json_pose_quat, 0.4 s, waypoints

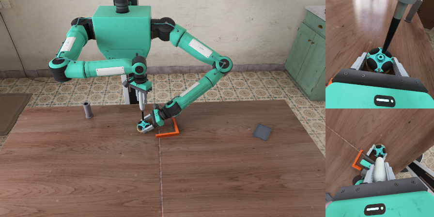R 464 121 208, 1 0 -100, -58 -82 0, 30. L 469 120 17, 14 -84 -52, -99 -16 0, 77. Base. Camera 1443 240 989, -76 -1 -65, 0 100 0
{"right": {"position": [0.464, 0.121, 0.208], "rotation": [0.001, 0.953, -0.302, 0.004], "gripper": 0.030}, "left": {"position": [0.469, 0.120, 0.017], "rotation": [0.315, 0.666, -0.564, 0.373], "gripper": 0.077}, "base": [0.000, 0.000, 0.000]}

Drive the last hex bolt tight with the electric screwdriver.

{"right": {"position": [0.435, 0.117, 0.201], "rotation": [0.003, 0.953, -0.302, 0.003], "gripper": 0.020}, "left": {"position": [0.468, 0.120, 0.012], "rotation": [0.314, 0.667, -0.565, 0.370], "gripper": 0.062}}
